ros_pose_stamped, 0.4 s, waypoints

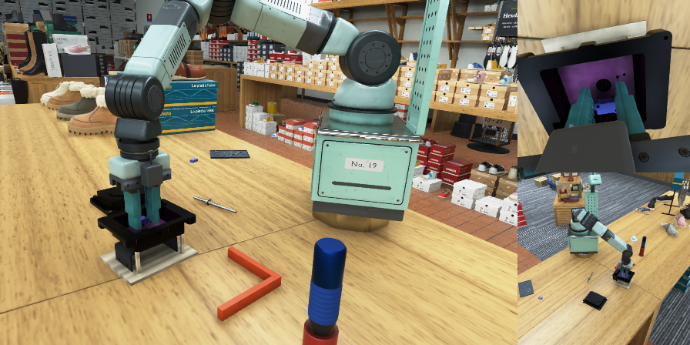R 397 310 83, 0 0 -100, 51 86 0, 27. Camera 81 870 389, 17 -93 -32, -98 -19 4
pose: {position: {x: 0.3967, y: 0.3100, z: 0.0833}, orientation: {x: 0.265, y: 0.964, z: 0.000, w: 0.002}}
gripper: {position: 0.0273}

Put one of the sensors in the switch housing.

pose: {position: {x: 0.3967, y: 0.3101, z: 0.0755}, orientation: {x: 0.265, y: 0.964, z: 0.000, w: 0.002}}
gripper: {position: 0.0245}
